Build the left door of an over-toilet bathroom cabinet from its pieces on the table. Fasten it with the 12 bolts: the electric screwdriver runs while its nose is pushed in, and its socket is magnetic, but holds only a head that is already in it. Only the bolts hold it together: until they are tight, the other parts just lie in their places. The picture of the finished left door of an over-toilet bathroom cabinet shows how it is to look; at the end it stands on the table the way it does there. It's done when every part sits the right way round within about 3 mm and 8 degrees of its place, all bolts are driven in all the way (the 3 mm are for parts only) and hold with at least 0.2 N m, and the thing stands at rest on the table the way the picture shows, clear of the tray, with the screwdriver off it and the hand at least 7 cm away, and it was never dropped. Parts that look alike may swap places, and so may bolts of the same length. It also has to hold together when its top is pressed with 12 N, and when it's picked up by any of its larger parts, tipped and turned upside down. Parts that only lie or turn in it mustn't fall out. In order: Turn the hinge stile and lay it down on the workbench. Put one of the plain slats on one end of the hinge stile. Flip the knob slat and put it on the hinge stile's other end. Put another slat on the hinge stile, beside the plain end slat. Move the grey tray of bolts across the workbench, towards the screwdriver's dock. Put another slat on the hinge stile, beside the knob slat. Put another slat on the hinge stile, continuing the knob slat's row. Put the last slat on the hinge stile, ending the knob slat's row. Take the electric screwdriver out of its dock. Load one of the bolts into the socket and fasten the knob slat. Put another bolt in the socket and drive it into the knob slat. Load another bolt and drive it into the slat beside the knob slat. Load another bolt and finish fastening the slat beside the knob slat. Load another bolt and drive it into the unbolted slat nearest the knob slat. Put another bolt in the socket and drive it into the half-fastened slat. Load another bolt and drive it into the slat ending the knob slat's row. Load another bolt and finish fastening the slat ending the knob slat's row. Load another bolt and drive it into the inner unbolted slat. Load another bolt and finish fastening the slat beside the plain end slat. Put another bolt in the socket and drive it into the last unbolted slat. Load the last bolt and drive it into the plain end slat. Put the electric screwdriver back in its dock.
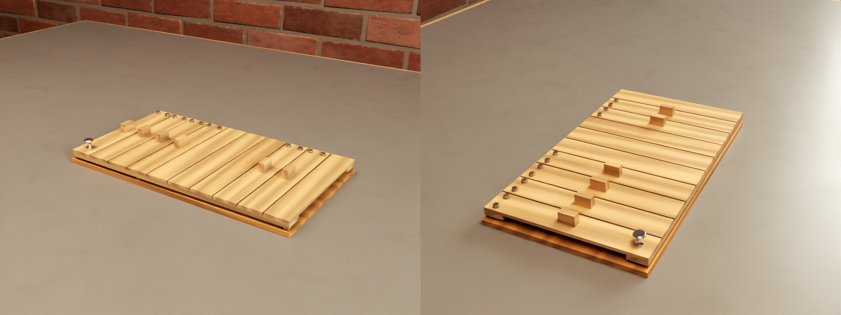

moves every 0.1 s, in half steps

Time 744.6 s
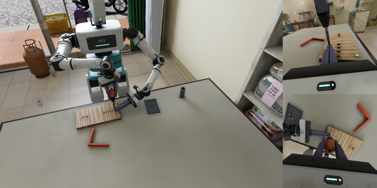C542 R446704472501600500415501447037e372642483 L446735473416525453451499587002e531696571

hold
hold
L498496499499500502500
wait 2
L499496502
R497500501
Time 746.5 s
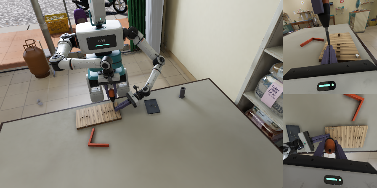C542 R446704472501600499400501492037e371642483 L446735473416525453451499587002e530696571

R501500498500534500500
R503500499500534500500
R502502501500534500500
R503502503500534500500
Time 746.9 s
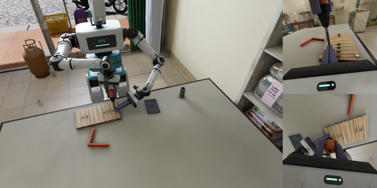C542 R446704472500600499402501518037e372642483 L446735473416525453451499587002e530696571

R501502503500534500500
R501502503500534500500
R499502502501534498500
R498500499501534498500
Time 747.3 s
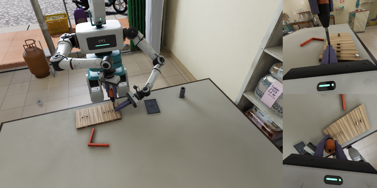C542 R446704473500600499408500540037e372642483 L446735473416525453451499587002e531696571

R500502500501534498500
R500502500500526500500
R501502503500512500500
hold
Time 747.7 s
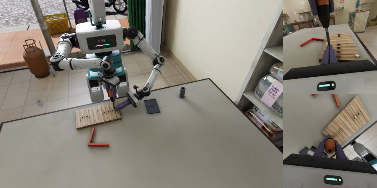C542 R445704473500600499419500559037e372642483 L446735473415525453451499587002e530696571

R500500500
hold
hold
R500500500500494500500
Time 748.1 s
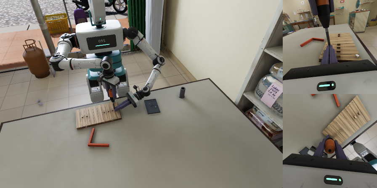C542 R445704472500600499419500559037e371642483 L446735473416525453451499587002e530696571

R499498502500478500500
R499496502500460500500
R500496500500448500500
R500498500502440501500
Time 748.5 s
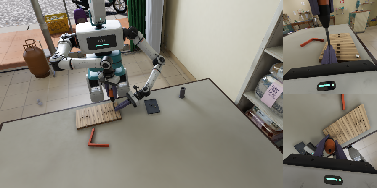C542 R445704473500600498407501536037e371642483 L446735473415525453451499587001e530696571

R502498501502438501500
R502498501500444500500
R500498500500468500500
hold
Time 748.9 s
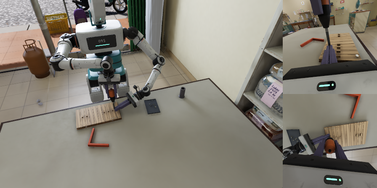C542 R446704472500600499400500499037e372642483 L446735473415525453451499587001e530696571

hold
R500496500500500500500
hold
hold
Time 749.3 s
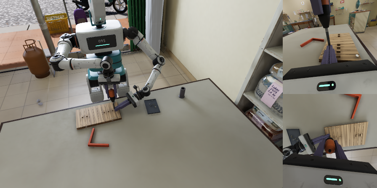C542 R446704472501600499400501498037e371642483 L446735473415525453451499587001e530696571

hold
R500498500
hold
hold
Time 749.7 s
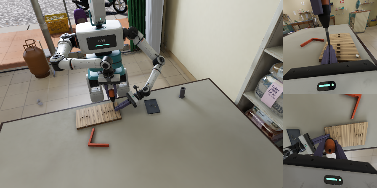C542 R446704472501600499400501498037e371642483 L446735473415525453451499587002e530696571

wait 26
L500500500500500500514
L500502500500500500508
hold
hold
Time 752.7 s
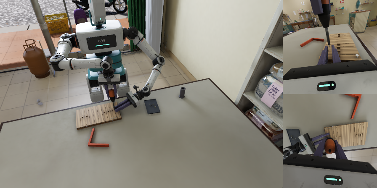C542 R446704472501600499400501498037e371642483 L446735473415525453451499587009e530696571

hold
hold
L500498500
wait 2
L504500501
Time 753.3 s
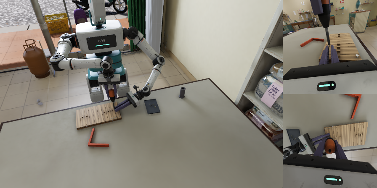C542 R446704472501600499400501498037e371642483 L446735473415525453451499587009e530696571

L507498505
L516498509498500495500
R498496499500498500500 L528498511494502489500
R494498489500494500500 L542498514485508477500
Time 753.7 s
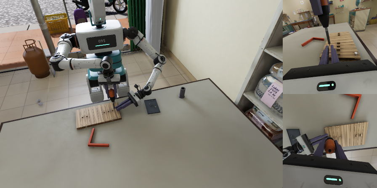C542 R446704472501600499400501497037e371642483 L450735475416527452451503587009e533694573

R485504477500488500500 L552500516477514465500
R476512463500480500500 L560502517470520451500
R467516452500474500500 L566502518464528438500
R465518454500474500500 L567500516462534433500
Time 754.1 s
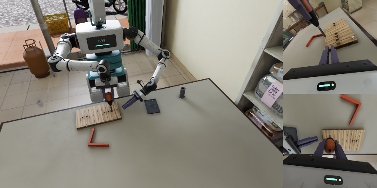C542 R441706465501600499401501483037e368643483 L463735479423546456472537589009e541683575

R471520460500478500500 L565500515464540434500
R483518474500486500500 L565498515468544435500
R493514486498492499500 L565498515471548437500
R498508495 L562500516474554440500
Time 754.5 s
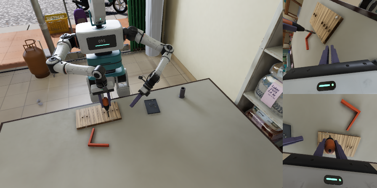C542 R437711458501600499404501471037e365646482 L477735482439571464526560575009e546672573

R498504499 L560502517476558441500e509464482
R500502500 L558504517482560443500
L559502515485562445500
L556504516491566447500
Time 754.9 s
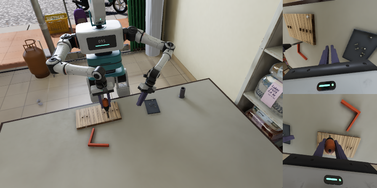C542 R436712458501600499404501471037e365646482 L490735485460588475578547542009e548666569

L553504517497568449500
L555504518501568453500
L555506518504568457500
L553510519506558464500
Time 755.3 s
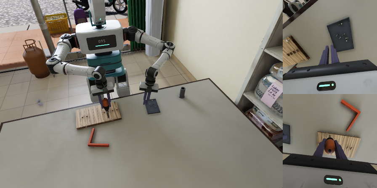C542 R436712458501600499404501471037e365646482 L503736489485598489599514493009e546662563

L545516518507546473500
L535518514505530483500
L522520509503514493500
L513516505501504496500
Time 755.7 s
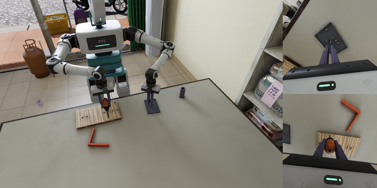C542 R437712458501600499404501471037e365646482 L511740492497600495595501469009e546662561

L506510502
hold
hold
hold
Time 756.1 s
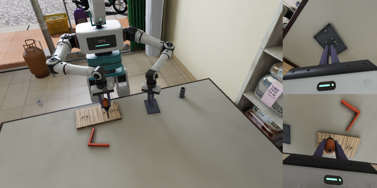C542 R437712458501600499404501471037e365646482 L511741492498600495595500469009e546662561

hold
hold
hold
hold
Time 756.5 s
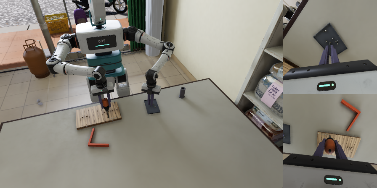C542 R436712458501600499404501471037e365646482 L511741492498600495595500469009e546662561

hold
hold
hold
hold
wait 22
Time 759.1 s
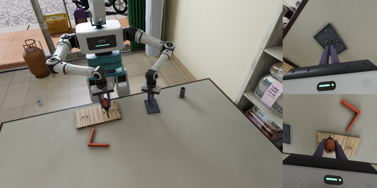C542 R437712458501600499404501471037e365646482 L511741492498600495595500469009e546662561

hold
hold
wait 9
R499500502 L500504500497500501500
R501504503 L502508501495502502500
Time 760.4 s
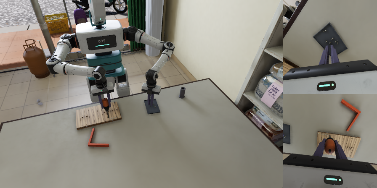C542 R436712458501600499404501471037e365646482 L511742492497600494595500469009e546662562

R502506501 L502514501493502501500
R500506500502500501500 L501520498490500503500
R497508501 L499520497492500503500
R499506502 L501518498
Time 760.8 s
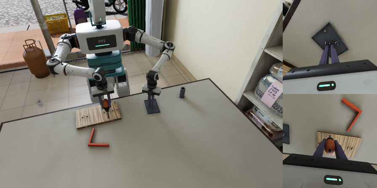C542 R436714459501600500404501471037e365647482 L511746492496599489595500468009e547664565

R500504500 L501514498
L498510499
R500504500
hold
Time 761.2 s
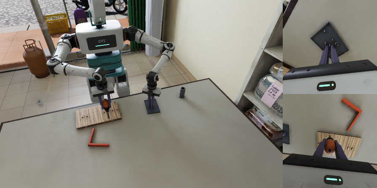C542 R436714459501600500404501471037e365647482 L511748492496599488595500468009e546664565

L500500500500500500503
L500500500500500500503
L500500500500500500503
L500500500500500500503
L500500500500500500497
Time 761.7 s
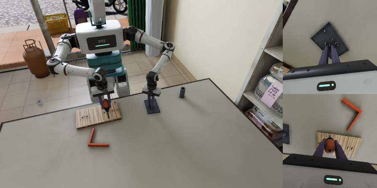C542 R437714459501600500404501471037e365647482 L511748492496599488595500468012e546664565

hold
hold
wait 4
L502500501
L503500503
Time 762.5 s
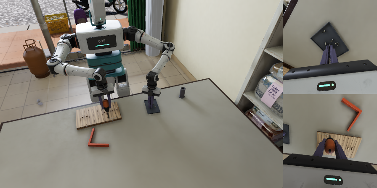C542 R437714459501600500404501471037e365647482 L511748492496599488595500468005e547664565

L503500508503500499500
L503500510505500498500
L501500507
L500500504502500501500
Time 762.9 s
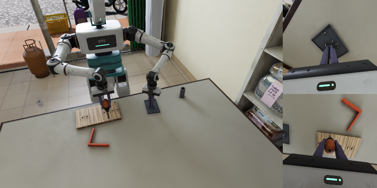C542 R437714459501600500404501471037e365647482 L512747494497599491595500468005e547664565

L501500503502500501500
hold
L499502497
L498504495
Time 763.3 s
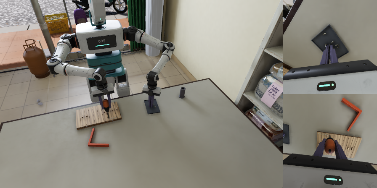C542 R437714459501600500404501471037e365647482 L512748494496600491595501468005e547664565

hold
hold
L500502500500500500495
hold
hold
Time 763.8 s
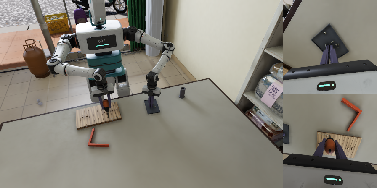C542 R437714459501600500404501471037e365647482 L512748493497600491595501468002e546664564

hold
hold
hold
hold
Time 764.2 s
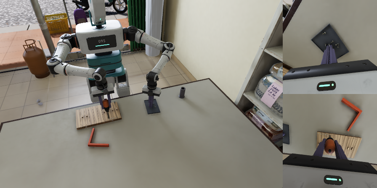C542 R437714459501600500404501471037e365647482 L512748493497600491595501468001e546664564

hold
hold
hold
hold
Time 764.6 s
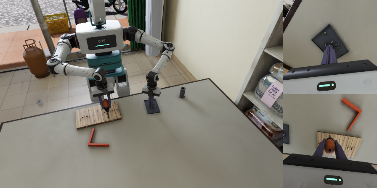C542 R436714459501600500404501471037e365647482 L512748493497600491595501468001e546664564

hold
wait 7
R499502497
R498502495
hold
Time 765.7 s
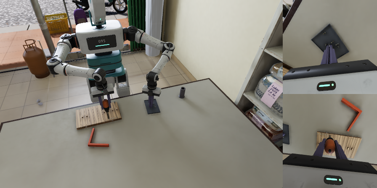C542 R436715458501600500404501471037e365648482 L512748493496600491595501468002e546664564

R500500500
R502498501497500501500
R504498501
R504498501
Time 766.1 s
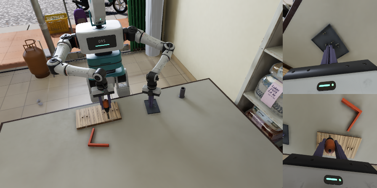C542 R437715458501600499404500471037e365648482 L512748493496600491595501468002e546664564

R501498503
R499496504
hold
R497498503
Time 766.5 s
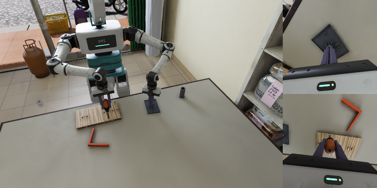C542 R436715459501600499404501471037e365648482 L512748493496600492595501468002e546664564

R496498500
R496498499
R499498497504500501500
R502498501
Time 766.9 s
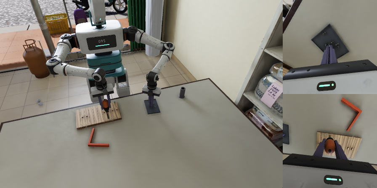C542 R436715458501600500404501471037e364648482 L512748493496600492595501468002e546664564

R504500501
R502502501499500502500
hold
hold
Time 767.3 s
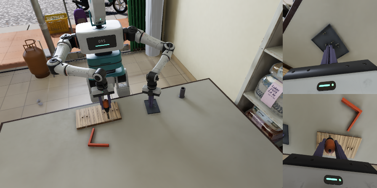C542 R436715459501600500404501471037e365648482 L512748493496600492595501468002e546664564

hold
hold
hold
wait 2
R500500500 L500498500
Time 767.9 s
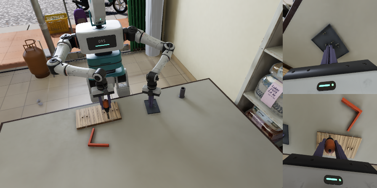C542 R436715459501600500404501471037e365648482 L512748493496600492595501468002e546664564

R500502500 L500492500
R499504502 L501482498
R499506502 L500472500
R499506502 L494466500499496502500
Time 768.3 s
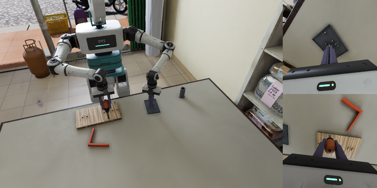C542 R436716458501600499404501471037e365648482 L512744494496600491595501468002e547663565

R499510502 L488464497500488506500
R499512502 L474468494500474515500
L459474490499460525500
R499510502 L444484489499446534500
